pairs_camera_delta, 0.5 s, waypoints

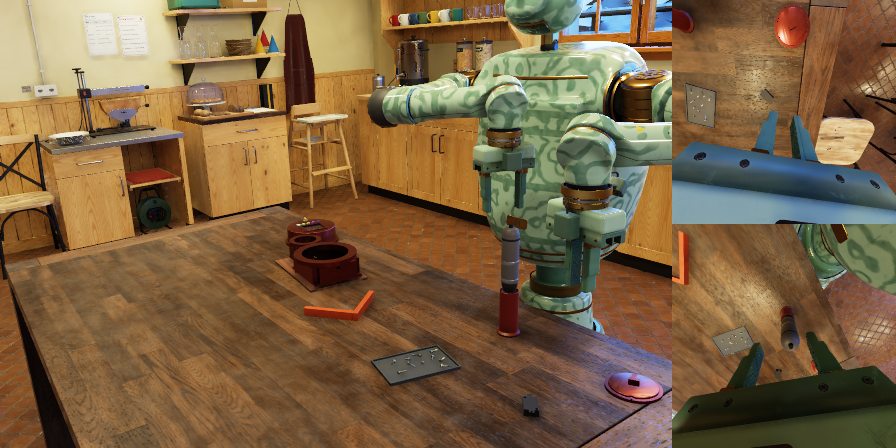R 339 -41 1236, 6 95 29, 97 -12 20, 60. L 375 87 934, 6 95 29, 39 25 -89, 20. Base. Camera 615, -6 -96 -29

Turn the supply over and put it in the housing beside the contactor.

R: position x=+0 y=+0 z=+0 | L: position x=-4 y=+11 z=+5 rotation rx=-0.2 ry=-3.8 rz=-1.2 grip=+14 | base forward=+0 left=+0 turn_left=+0.0
